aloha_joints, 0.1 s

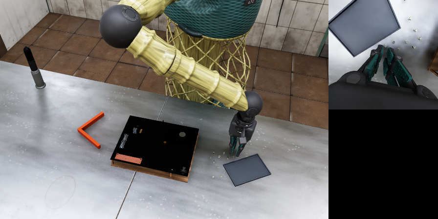R joints 105 56 43 119 78 58 -59, 599 -312 794, 2 -4 -100, -84 -55 0, 13. Torso joints 693. Base. Camera 1094 -893 1762, -60 33 -73, 48 88 0
[1.836, 0.971, 0.756, 2.074, 1.360, 1.005, -1.035, 0.11, 0.693, 0.000, 0.000, 0.000]

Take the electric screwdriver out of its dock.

[1.858, 0.971, 0.753, 2.085, 1.360, 1.028, -1.028, 0.39, 0.693, 0.000, 0.000, 0.000]
